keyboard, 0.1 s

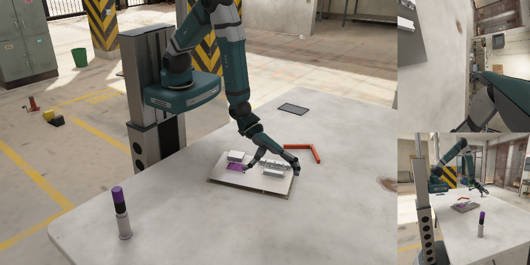R 205 652 894, -14 79 -60, 98 2 -19, 96, tips 15 -36 106, 21 130 107, 4 130 108. Base. Camera 815, -2 48 88, 100 4 0

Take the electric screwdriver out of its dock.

> a20 r2 s10 k1 e1 j1
